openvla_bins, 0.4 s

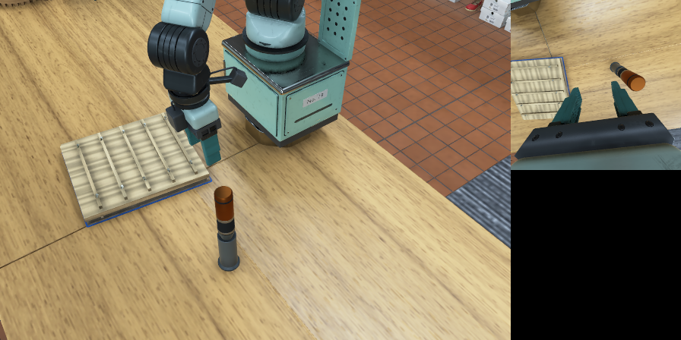R -97 -43 921, 9 65 75, 55 60 -58, 56. Camera 912, -1 -69 -73

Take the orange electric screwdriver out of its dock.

151 169 99 121 116 136 152
